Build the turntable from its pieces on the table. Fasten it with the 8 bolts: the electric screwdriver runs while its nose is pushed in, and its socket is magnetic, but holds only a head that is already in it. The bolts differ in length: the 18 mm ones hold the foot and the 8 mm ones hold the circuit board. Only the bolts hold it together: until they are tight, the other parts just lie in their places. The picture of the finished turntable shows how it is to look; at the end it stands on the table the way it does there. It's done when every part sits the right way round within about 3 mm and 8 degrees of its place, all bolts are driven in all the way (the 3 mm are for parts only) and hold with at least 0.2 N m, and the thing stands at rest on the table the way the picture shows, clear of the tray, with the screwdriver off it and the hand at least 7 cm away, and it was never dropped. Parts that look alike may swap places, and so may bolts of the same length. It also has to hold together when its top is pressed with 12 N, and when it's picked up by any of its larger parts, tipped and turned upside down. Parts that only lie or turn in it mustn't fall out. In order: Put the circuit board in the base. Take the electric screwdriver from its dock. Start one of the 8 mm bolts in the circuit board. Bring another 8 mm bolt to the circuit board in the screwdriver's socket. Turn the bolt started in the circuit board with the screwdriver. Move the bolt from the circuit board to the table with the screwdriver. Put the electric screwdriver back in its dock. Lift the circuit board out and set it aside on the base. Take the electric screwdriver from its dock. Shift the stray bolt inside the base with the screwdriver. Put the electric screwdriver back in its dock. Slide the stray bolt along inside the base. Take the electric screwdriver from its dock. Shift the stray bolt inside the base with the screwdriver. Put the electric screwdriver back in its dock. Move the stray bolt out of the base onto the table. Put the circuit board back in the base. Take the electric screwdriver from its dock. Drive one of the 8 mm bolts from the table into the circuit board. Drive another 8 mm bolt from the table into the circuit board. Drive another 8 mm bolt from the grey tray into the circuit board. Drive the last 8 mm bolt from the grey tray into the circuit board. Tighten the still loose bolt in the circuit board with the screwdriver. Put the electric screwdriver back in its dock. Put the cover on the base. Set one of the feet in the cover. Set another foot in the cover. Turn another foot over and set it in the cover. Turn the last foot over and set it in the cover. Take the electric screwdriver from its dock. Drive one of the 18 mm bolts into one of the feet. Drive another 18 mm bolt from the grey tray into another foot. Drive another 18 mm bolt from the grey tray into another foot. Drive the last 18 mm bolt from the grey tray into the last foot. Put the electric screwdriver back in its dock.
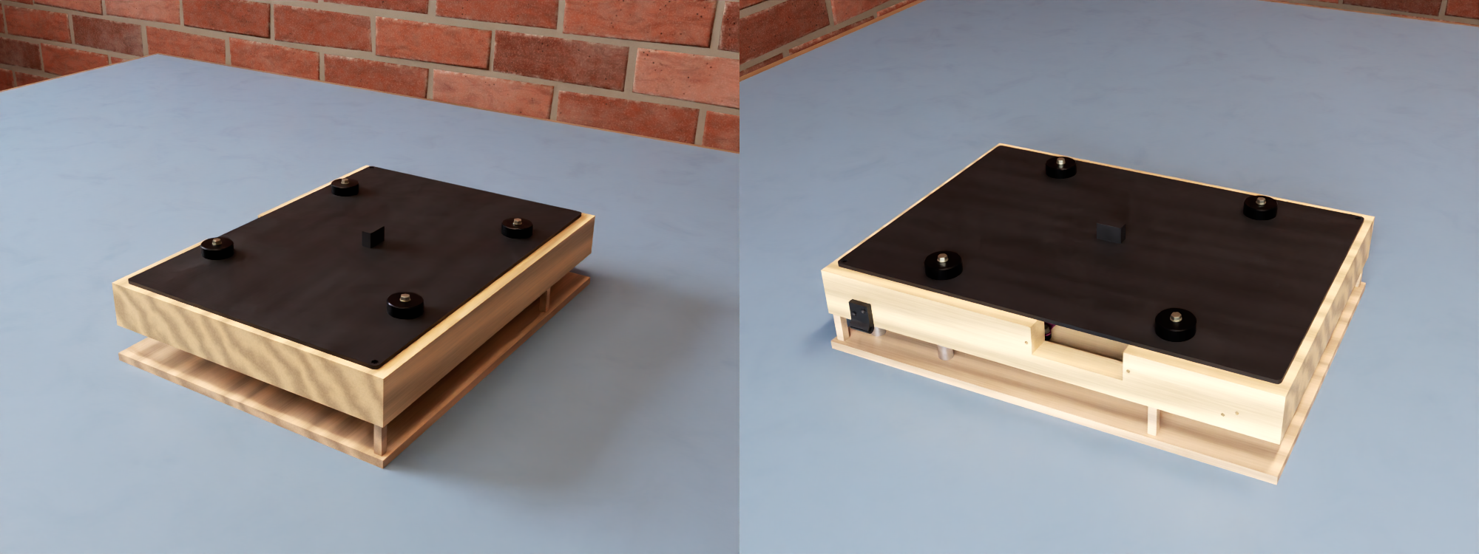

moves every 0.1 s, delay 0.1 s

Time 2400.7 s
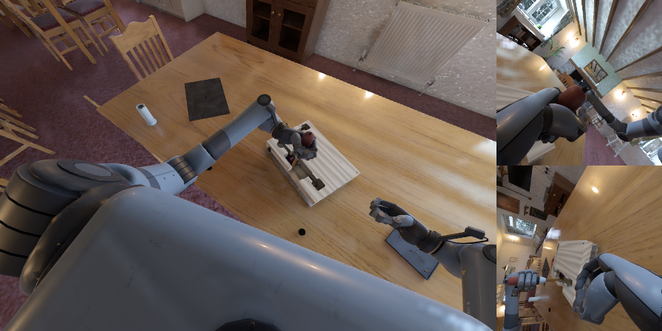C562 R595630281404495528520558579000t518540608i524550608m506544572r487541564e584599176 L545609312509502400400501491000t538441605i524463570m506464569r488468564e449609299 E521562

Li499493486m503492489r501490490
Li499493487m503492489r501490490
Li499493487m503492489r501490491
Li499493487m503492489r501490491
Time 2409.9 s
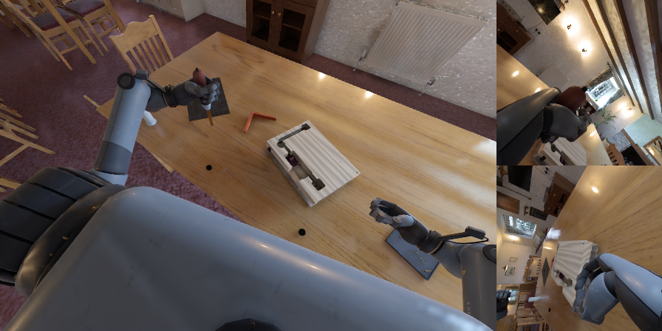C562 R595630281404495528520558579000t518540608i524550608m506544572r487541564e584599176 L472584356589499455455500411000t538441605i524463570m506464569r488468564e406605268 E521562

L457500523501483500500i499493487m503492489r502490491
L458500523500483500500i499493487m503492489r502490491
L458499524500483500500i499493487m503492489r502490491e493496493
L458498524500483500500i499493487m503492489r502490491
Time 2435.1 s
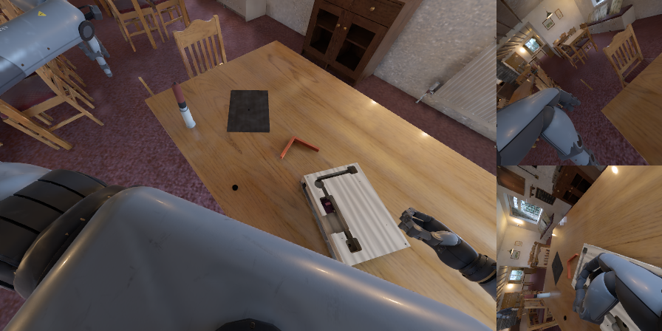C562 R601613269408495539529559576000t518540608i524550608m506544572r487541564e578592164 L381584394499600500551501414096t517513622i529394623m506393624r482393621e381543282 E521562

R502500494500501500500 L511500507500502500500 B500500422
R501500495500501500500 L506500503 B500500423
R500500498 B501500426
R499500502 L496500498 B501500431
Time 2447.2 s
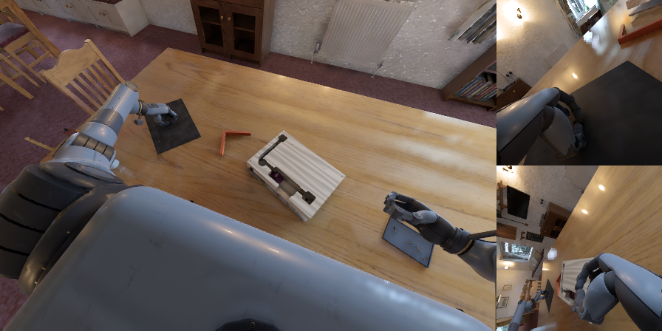C562 R595614281404494528520559579000t518540608i524550608m506544572r487541564e585595172 L402661394506600504426508433000t517461607i525442609m506455564r486458556e404585300 E521562

Lr500499499
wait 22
Li499508496
hold
hold
L500499500
L500497500
L500491500
L500485500
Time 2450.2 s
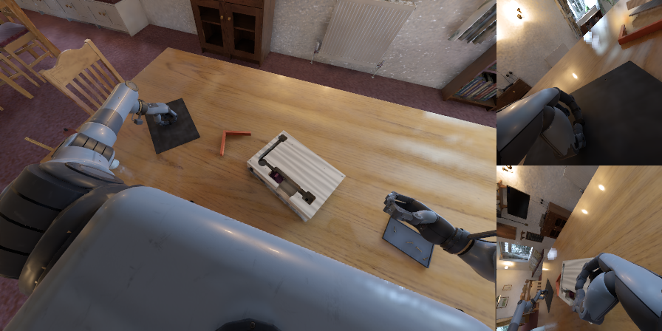C562 R595614281404494528520559579000t518540608i524550608m506544572r487541564e585595172 L402659394506600504426508433000t517461607i525443609m506455564r486457556e403585299 E521562

L501477500t502493496
L502472499
L501468500
L501467500e486486493
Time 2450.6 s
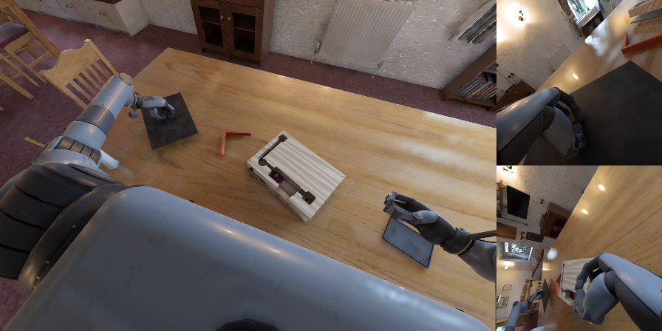C562 R595614281404494528520559579000t518540608i524550608m506544572r487541564e585595172 L403650394506600505426508433000t517461607i525443609m506455564r486457556e399583296 E521562

L506472497500504499500
L513478494500508499500
L523487489500513500500
L532495484500518500500
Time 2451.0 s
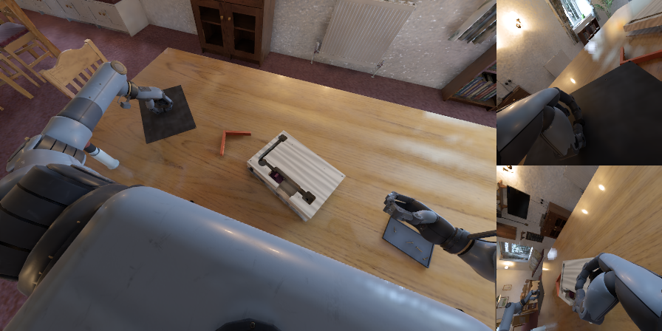C562 R595614281404494528520559579000t518540608i524550608m506544572r487541564e585595172 L409638392507600504419508442000t517461607i525443609m506455564r486457556e393578293 E521562

L537500481499521500500
L539500481499522500500
L540500481500522499500
L541500480500523499500
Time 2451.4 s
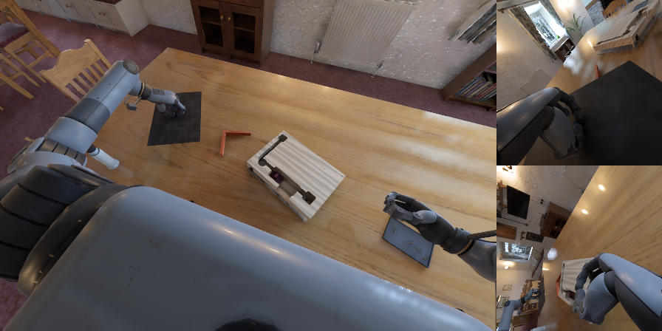C562 R595614281404494528520559579000t518540608i524550608m506544572r487541564e585595172 L425638383508600502404508471000t517461607i525443609m506455564r486457556e394580292 E521562

L540500480499523500500e504501507
L537499481499522500500
L536499480500522500500
L537500479500522499500
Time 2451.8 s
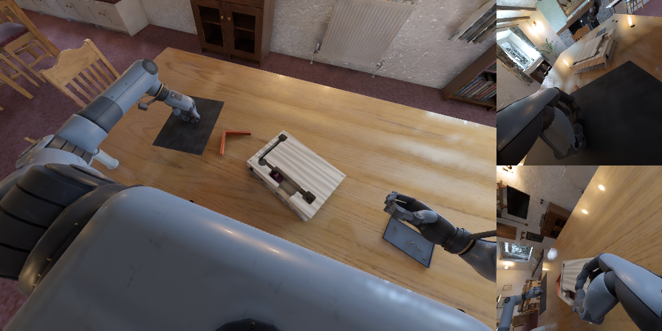C562 R595613281404494528520559579000t518540608i524550608m506544572r487541564e585595172 L442638374507600499400507506000t517461607i525443609m506455564r486457556e396581295 E521562

L538500481499523499500
L539500482499523500500
L540500482500522500500
L541500481500522500500
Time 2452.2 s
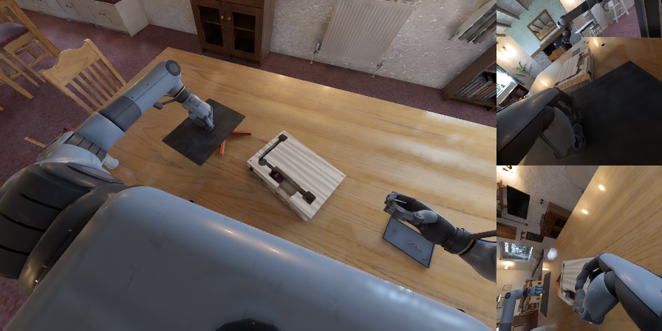C562 R595613281404495528520559579000t518540608i524550608m506544572r487541564e585595172 L457638366507600496407508536000t517461607i525443609m506455564r486457556e401583299 E521562

L539498481500522500500
L539497480500522500500
L539498479500522500500
L539499479499522500500
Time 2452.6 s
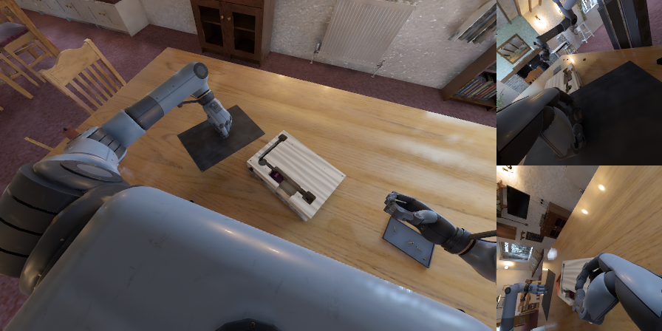C562 R595613281404494528520559579000t518540608i524550608m506544572r487541564e585595172 L476637356505600494427507568000t517461607i525443609m506455564r486457556e411586307 E521562

L539498479499522500500
L540498478500523500500
L541499479500522500500
L542499480500522500500e533497518
